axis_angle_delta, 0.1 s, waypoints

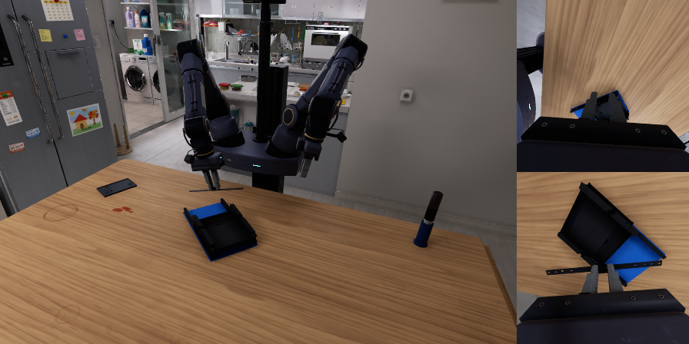R 471 12 172, -1 24 -97, 7 -97 -24, 17. L 404 318 266, 2 -17 -99, 95 30 -3, 21. Base. Camera 1300 501 723, -83 -32 -46, -37 93 3

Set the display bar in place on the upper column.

right position: 0.9 0.6 -2.7; rotation: -0.28 -0.16 0.95 36.4; gripper: 0.0
left position: 0.2 6.3 -0.4; rotation: 0.32 0.12 0.94 27.7
base: 0.0 0.0 0.0
